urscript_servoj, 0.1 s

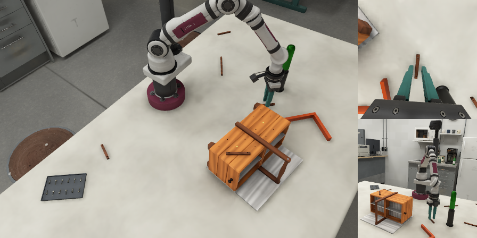R joints -30 48 94 -11 44 -25, 379 220 24, 0 0 -100, -70 72 0, 22. Camera 645 -603 921, -44 45 -78, 77 64 -6
servoj([-0.5236, 0.8332, 1.6446, -0.1997, 0.7752, -0.4426])
rq_move(186)

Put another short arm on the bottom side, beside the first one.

servoj([-0.5235, 0.8584, 1.6394, -0.1927, 0.7496, -0.4348])
